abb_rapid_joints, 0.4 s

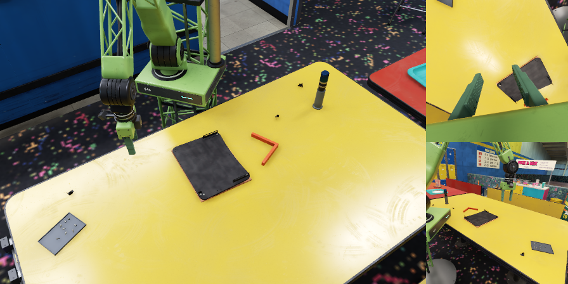R joints -14 23 122 0 35 82, 656 144 1036, 0 0 -100, -93 -37 0, 60. Torso joints 630. Base. Camera 1361 716 1971, -63 -25 -73, -33 94 -3
MoveAbsJ [-13.8,22.8,122.2,-0.5,34.8,82.5], vmax, fine, tool0;
g_MoveTo 60.0;
Set_torso [630.0];
Set_base [0.0,0.0,0.0];

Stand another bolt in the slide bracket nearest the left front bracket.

MoveAbsJ [-13.9,22.8,122.2,-0.6,34.7,82.6], vmax, fine, tool0;
Set_base [34.2,-27.0,0.0];
